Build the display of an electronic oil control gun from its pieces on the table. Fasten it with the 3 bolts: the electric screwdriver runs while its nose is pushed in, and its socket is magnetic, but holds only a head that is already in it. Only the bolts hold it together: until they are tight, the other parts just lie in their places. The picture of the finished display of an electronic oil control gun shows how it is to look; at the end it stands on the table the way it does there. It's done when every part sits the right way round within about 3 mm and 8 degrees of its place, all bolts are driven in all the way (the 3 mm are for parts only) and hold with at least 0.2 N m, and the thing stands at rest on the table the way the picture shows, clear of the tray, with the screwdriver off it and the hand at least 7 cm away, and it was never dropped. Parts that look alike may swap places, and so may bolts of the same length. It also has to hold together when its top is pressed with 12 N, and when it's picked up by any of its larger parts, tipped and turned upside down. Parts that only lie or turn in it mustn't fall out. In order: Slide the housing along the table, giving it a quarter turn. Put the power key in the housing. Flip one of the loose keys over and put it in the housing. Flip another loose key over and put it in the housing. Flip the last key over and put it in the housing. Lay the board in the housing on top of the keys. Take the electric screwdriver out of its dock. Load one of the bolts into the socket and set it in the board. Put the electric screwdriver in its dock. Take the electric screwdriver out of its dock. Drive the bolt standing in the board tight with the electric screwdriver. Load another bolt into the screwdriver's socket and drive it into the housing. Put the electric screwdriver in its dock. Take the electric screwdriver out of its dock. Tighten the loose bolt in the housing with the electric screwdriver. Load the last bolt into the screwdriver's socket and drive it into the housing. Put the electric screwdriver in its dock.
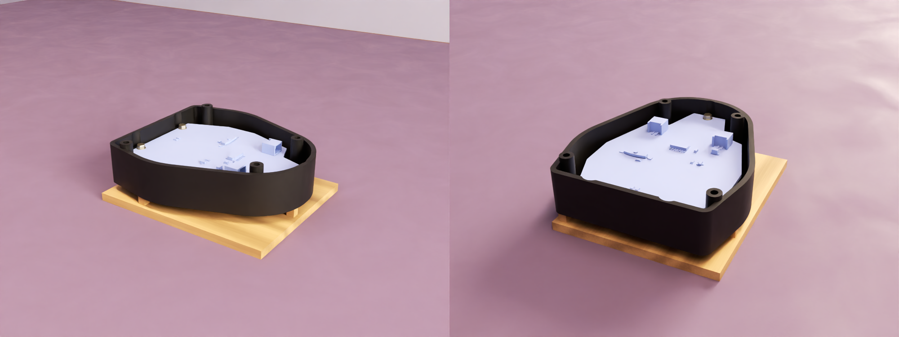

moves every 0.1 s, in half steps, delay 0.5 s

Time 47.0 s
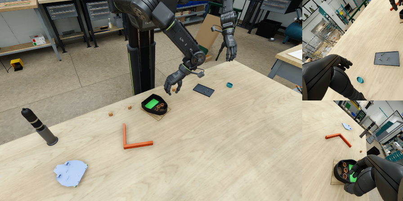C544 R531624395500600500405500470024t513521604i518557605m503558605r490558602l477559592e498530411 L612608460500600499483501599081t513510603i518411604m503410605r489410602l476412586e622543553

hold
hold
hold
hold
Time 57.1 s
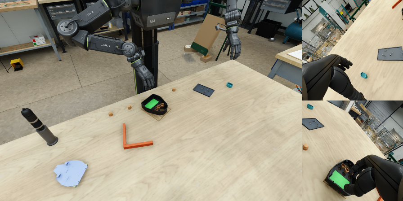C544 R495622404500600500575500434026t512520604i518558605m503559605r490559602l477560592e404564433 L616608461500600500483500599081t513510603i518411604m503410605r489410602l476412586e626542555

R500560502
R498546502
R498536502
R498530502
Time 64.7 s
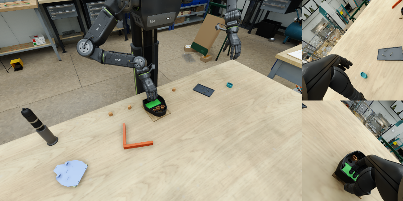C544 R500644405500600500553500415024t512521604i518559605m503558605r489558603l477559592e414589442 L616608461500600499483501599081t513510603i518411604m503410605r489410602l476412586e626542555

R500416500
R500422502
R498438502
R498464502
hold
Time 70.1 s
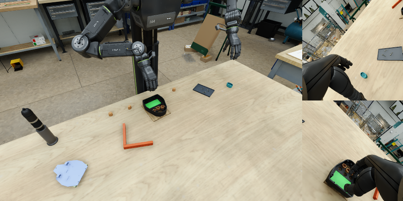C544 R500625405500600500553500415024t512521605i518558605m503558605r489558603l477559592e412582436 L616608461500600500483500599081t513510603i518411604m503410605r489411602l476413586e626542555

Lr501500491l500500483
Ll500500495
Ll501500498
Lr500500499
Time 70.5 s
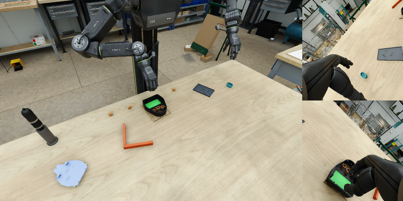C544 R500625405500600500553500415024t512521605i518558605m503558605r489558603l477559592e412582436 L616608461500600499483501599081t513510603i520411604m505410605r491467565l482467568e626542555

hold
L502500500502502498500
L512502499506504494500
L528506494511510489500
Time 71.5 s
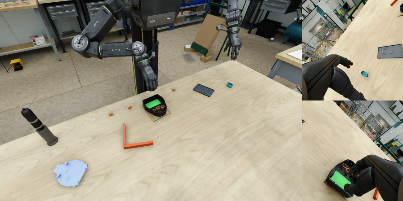C544 R500625405500600500553500415024t512521605i518558605m503558605r489558603l477559592e412583436 L619608460504600504487497599081t513511603i520411604m506410605r492467556l482467550e627542552

L525524456520566507500e501548420
L509524452511570519500e495554424
L493526453500570526500e489558429
L481526459492566532500
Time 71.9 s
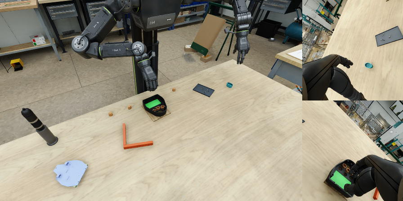C544 R500625405500600500553500415024t512521605i518558605m503558605r489558603l477559592e412582436 L632611456519596519510479597081t513511603i520411604m506410605r492467556l482467550e630545540

L474528464484558533500e481556447
L474524470478548531500
L475520478478538527500
L481514485481526519500e485534477
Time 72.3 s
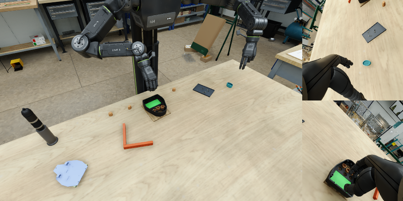C544 R500625405500600500553500415024t512521605i518558605m503558605r489558603l477559592e412582436 L636615447521595522549470582081t513511603i520411604m506410605r492467556l482467550e629554526

L487508491487516511500
hold
hold
L500500502500500500500
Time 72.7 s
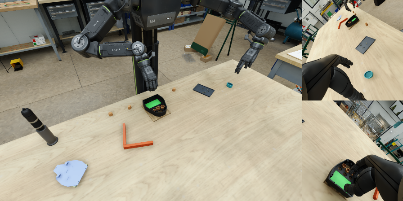C544 R500625405500600500553500415024t512521605i518558605m503558605r489558603l477559592e412582436 L631620440507600507578490562081t513511603i520411604m506410605r492467556l482467550e626563518

hold
L500498502
hold
hold
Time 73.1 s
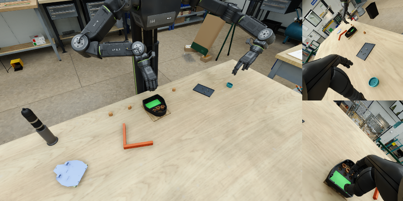C544 R500625405500600500553500415024t512521605i518558605m503558605r489558603l477559592e412582437 L629622438500600500584500554081t513511603i520411604m506410605r492467556l482467550e625566517

R504498502500498500500 L498500502t500497501i500505501m500503500
R526498500500490500500 L498510502t500492501i500511501m500508500
R552500499500480500500 L498524502t500488501i500514501m500512500
R576500497500470500500 L500538502t500488500i500512500m500512500
R590498496500462500500 L498546502t500489500i500511500m500512500
R596496496500460498500 L498544502t500488500i500511500m500512500
R598496496500458498500 L498536504t500486500i500511500m500512500
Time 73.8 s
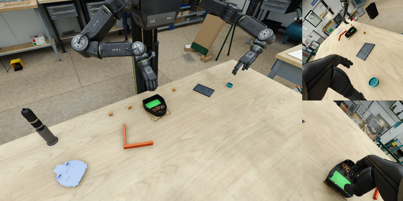C544 R501625405500600500553500415024t512521605i518558605m503558605r489558603l477559592e413583436 L629622438500600500584500554081t513509604i520414605m505412605r492467556l482467550e625566517

R598498498498458498500 L498520502t500488500i500512500m500512500
R598498496498458498500 Lt500490500i500513500m500512500
R600498496500458498500 L498502502t500490500i500506500m500512500
R600498496500458498500 Lt500490500i500506500m500505500
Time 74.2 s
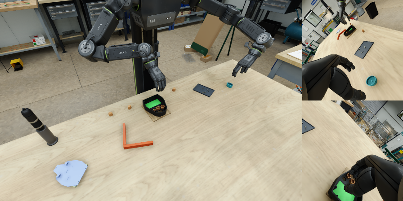C544 R514625405500600501568501427024t512521605i518558605m503558605r489558603l477559592e425589431 L629629439500600500584500554053t513494605i520431606m505428605r492467556l482467550e623569515

R598498496500460498500 Lt500496500m500505500
R598498496498460498500 Lt500496500
R596498496498460498500 Lt500495499i500504499m500504499r500499499l500500499
R598496496500458498500 Lt500498500i500501500m500501500
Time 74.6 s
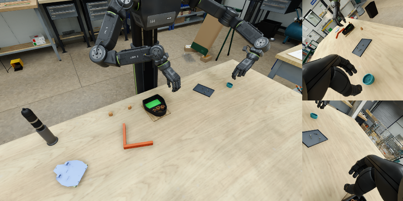C544 R532625404500600500585500447024t512521605i518558605m503558605r489558603l477559592e441592425 L629633439500600500584500554023t513480605i520446606m505443605r492467556l482467550e623571515

R598496496500458498500
R596498496500460498500 Li500499500
R588508496498464498500 Lr500500501
R576520497498468498500
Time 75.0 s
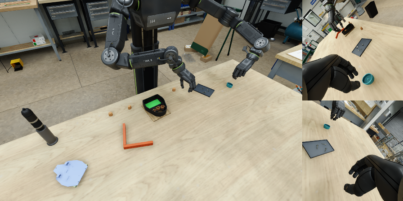C544 R551625403500600500595500470024t512521605i518558605m503558605r489558603l477559592e457592421 L629633439500600500584500554011t513473605i520450606m505449606r492467556l482467550e623571515

R550530499
R522532499500490498500
R502524500
hold
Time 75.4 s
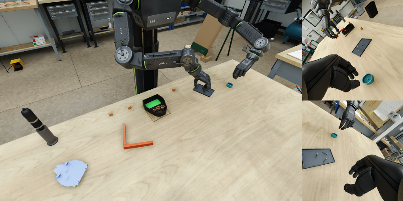C544 R566625402500600501600500492024t512521605i518558605m503558605r489558603l477559592e471589419 L629633439500600500584500554009t513471605i520451606m505450605r492466555l482467550e623571515

hold
hold
hold
hold
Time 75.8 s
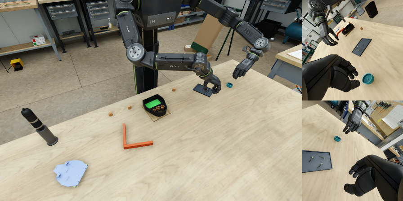C544 R577630402500600501600500507024t512521605i518558605m503558605r489558603l477559592e483587420 L629633439500600500584500554009t513471605i520450605m505450606r492466556l482467550e623571515

hold
hold
hold
hold
hold
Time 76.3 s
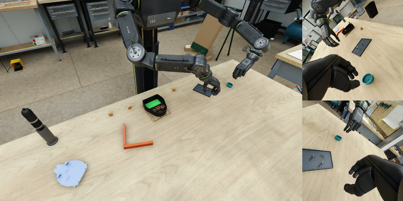C544 R577631402501600500600499507024t512521605i518558605m503558605r489558603l477559592e483587420 L629633439500600500584500554009t513471605i520450605m505450606r492466556l482467550e623571515

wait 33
L498506504500498500500
L495518510500496500500
L495534514500494500500
L493548518500492500500
L493552518500492500500
L495546514
L495534510
L496528506
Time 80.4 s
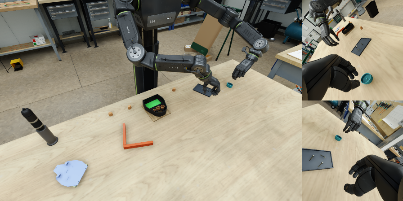C544 R577631402501600500600499507024t512521605i518558605m503558605r489558603l477559592e483587420 L629636440500600500583500556009t513471605i520450605m505450606r492466556l482467550e622572516

L496518502
hold
L498502502
Lt500498500i500501500m500501500
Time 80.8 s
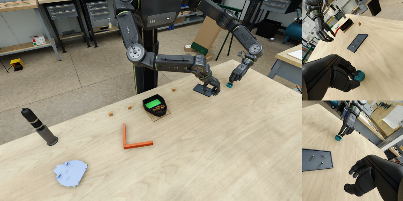C544 R577631402501600500600499507024t512521605i518558605m503558605r489558603l477559592e483587420 L629645442499600500581501559009t513471605i520450605m505450606r492466556l482467550e621576517

Lt500494500m500506500
Li500501500
Lt500494500m500501500
Lt500497498i500502499m500502498r500500499
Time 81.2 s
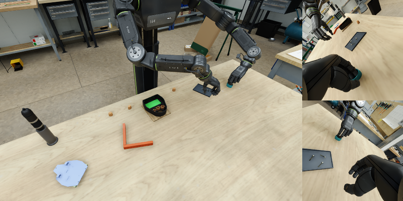C544 R577631402501600500600499507024t512521605i518558605m503558605r489558603l477559592e483587420 L628647442499600500581501559009t513471605i520450605m505450606r492466556l482467550e620577516

L498488500t501493497i499504499m499504498r500500498l500500499
L496472500t501490495i499507498m499507497r500500497l501500498
L496448500i499505498m499506497e517474513
L496430502i499505498r500500498l501500498
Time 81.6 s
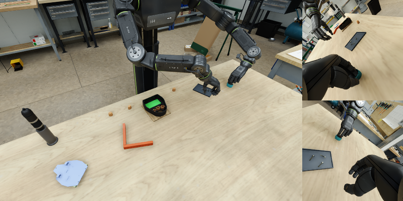C544 R577631402501600500600499507024t512521605i518558605m503558605r489558603l477559592e483587420 L628647443499600500581500559002t513466605i520451606m506454606r492466556l482467550e620577516

L498428502r500500498l500500498
L498436502r500500498
L498456502r500500498l500500498
L498476500m500505498r500500498
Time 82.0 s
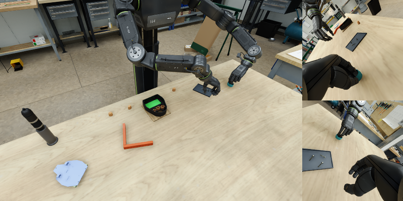C544 R577631402501600500600499507024t512521605i518558605m503558605r489558603l477559592e483587420 L628643442500600500581500559000t513465604i520453605m505454605r492466553l482467548e621575518

Lr500500498l500499498
Lt500490497r500500498
Lr500499498
Ll500499499
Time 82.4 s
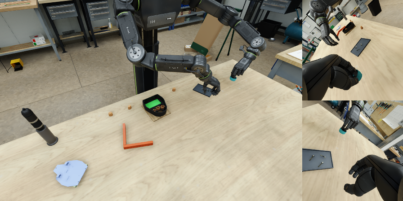C544 R577631402501600500600499507024t512521605i518558605m503558605r489558603l477559592e483587420 L628632443500600500581500559000t513465604i519453605m505455605r492466551l482467546e624570521

hold
Lr500499499
hold
hold
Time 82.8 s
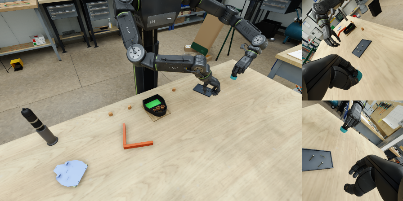C544 R577631402501600500600499507024t512521605i518558605m503558605r489558603l477559592e483587420 L629631442499600500581500559000t513465604i519453605m505454605r492466549l482466544e624569521

Lr499499499
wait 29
Lt500491496
hold
hold
hold
hold
hold
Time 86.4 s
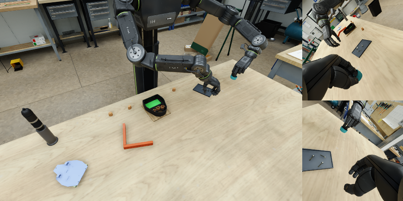C544 R577631402501600500600499507024t512521605i518558605m503558605r489558603l477559592e483587420 L629631443499600500581500559000t512465604i519453605m505454605r491464547l482465543e624569521

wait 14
Lt500491497
hold
hold
hold
hold
hold
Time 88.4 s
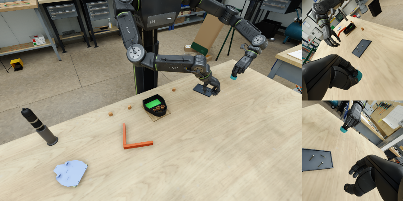C544 R577631402501600500600499507024t512521605i518558605m503558605r489558603l477559592e483587420 L629631443499600500581500559000t512465604i519453605m505454605r491464547l482465543e624569521

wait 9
B500497500
B500488500
R496498500 B500478500
L490494497 B500468500
B500458500
B500450500
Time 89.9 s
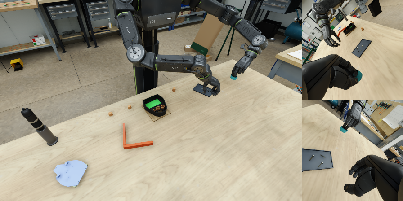C544 R577631402501600500600499507024t512521605i518558605m503558605r489558603l477559592e482587420 L629632442499600500581500559000t512465604i519453605m505454605r491464547l482465543e624569521

B500444500
B500439499
B500435499
B500433500
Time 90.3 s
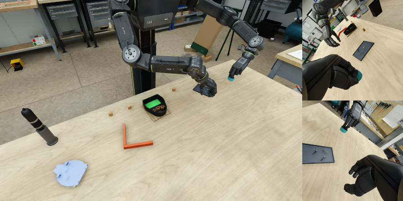C544 R567631396500600500600500507024t512521605i518558605m503558605r489558603l477559592e470587413 L619631437499600500581501559000t512465604i519453605m505454605r491464547l482465543e612569514

B500433500
B500435500
B500439500
B500444500
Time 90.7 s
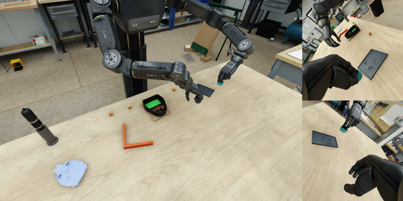C544 R545631384500600500600499507024t512521605i518558605m503558605r489558603l477559592e447587400 L597631424499600500581500559000t512465604i519453605m505454605r491464547l482465543e590569501

B500450499
B500457499
B500466500
B500477500
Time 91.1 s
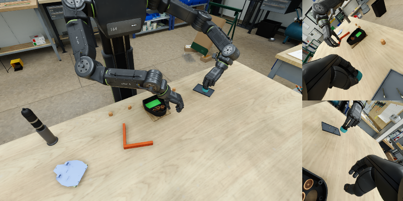C544 R520631369501600501600499507024t512521605i518558605m503558605r489558603l477559592e423587386 L571631410499600500581500559000t512465604i519453605m505454605r491464547l482465543e565569487

B500487500
hold
hold
hold
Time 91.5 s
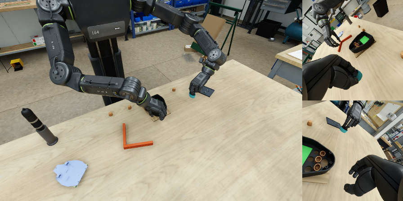C544 R501631359501600501600499507024t512521605i518558605m503558605r489558603l477559592e406587377 L553631399500600500581500559000t512465604i519453605m505454605r491464547l482465543e548569478

hold
Lt501491497
hold
hold
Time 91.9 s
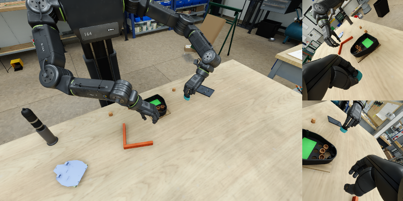C544 R497631357501600501600499507024t512521605i518558605m503558605r489558603l477559592e403587375 L549631397500600500581500559000t512465604i519453605m505454605r491464547l482465543e545569476

hold
hold
hold
hold
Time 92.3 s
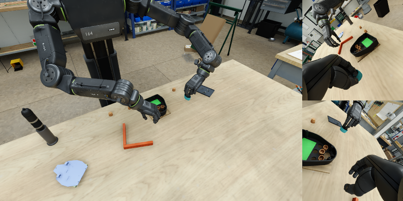C544 R498631357501600500600499507024t512521605i518558605m503558605r489558603l477559592e403587375 L549631397499600500581500559000t512465604i519453605m505454605r491464547l482465543e545569476

hold
hold
hold
hold
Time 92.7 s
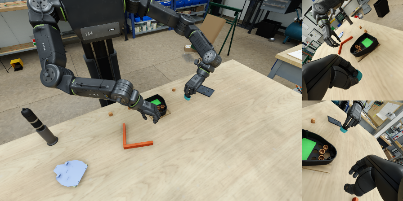C544 R498631357501600500600499507024t512521605i518558605m503558605r489558603l477559592e403587375 L549631397499600500581500559000t512465604i519453605m505454605r491464547l482465543e545569476

R498506502 L488498499498490500500
R498518502 L472498494496474500500
R498534502 L462496492494462502500
R498546502 L456496491492458501500
R498548500 L456496491492456501500
R498542500 L456498491492456501500
R498528502498500500500 L455496489492456501500
R498514502 L454498491492456501500
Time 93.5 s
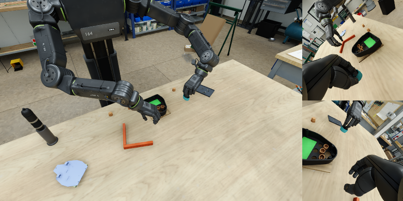C544 R498634357500600501600500507024t512521605i518558605m503558605r489558603l477559592e404588376 L546631396500600498573501568000t512465604i519453605m505454605r491464547l482465543e546569480

L454496491492456501500
L454496491490456501500
L454496491490458503500
L454496491492458503500t500491497
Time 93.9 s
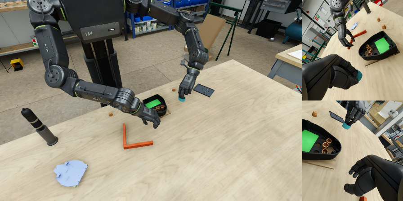C544 R498642357500600500600500507024t512521605i518558605m503558605r489558603l477559592e405590379 L539631394500600494552505585000t512465604i519453605m505454605r491464547l482465543e546568487

L455496489492456501500
L455498489492456501500
L455498489492456501500e476548494
L457498489492456501500m499506497
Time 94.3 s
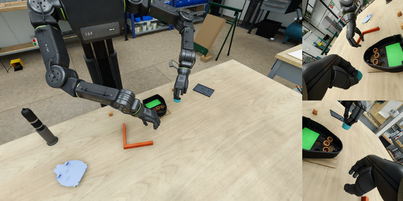C544 R498643357500600500600500507024t512521605i518558605m503558605r489558603l477559592e405590379 L531631392502599489527510596000t512465604i519453605m505454605r491464547l482465543e546569490

L457496489492454499500
L457496489490454499500
L457496489492456499500
L457498489492456499500
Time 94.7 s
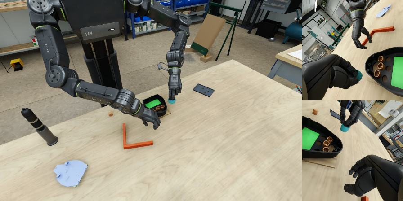C544 R498643357500600500600500507024t512521605i518558605m503558605r489558603l477559592e405590379 L523631390504599486501514599000t512465604i519453605m505454605r491464547l482465543e543576491

L457504489494456502500
L459510489496458502500t500491496e450556461
L468522492502468504500
L482532495506482504500
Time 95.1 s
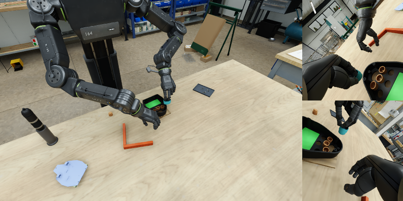C544 R498643357500600500600500507024t512521605i518558605m503558605r489558603l477559592e405590379 L516630388508598482474519594000t512465604i519453605m504454605r491464547l482465543e536586488

L494528498508494505500
L498516500
hold
hold
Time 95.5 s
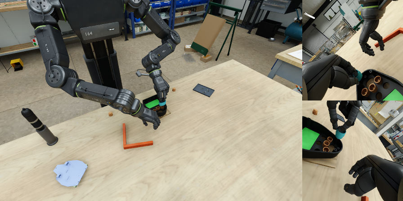C544 R498643357500600500600500507024t512521605i518558605m503558605r489558603l477559592e405590379 L510632386511598482451521584000t512465604i519453605m504455605r491464547l482465543e528596482

hold
L498498502
hold
hold
